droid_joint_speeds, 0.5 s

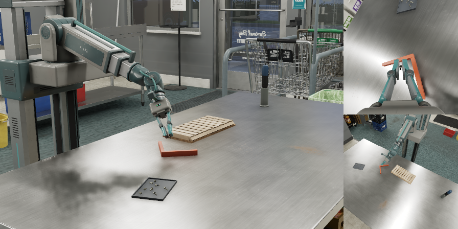R joints -3 69 30 30 -46 -39 -82, 671 -68 78, 60 -42 -68, -78 -51 -37, 6. Torso joints 690. Base. Camera 1687 -1411 578, -58 78 -25, 81 59 -1

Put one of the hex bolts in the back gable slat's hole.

[-0.64, -0.35, -0.024, -0.024, -1.10, -0.53, 0.73, 0.96, 0.000, 0.000, 0.000, 0.000]
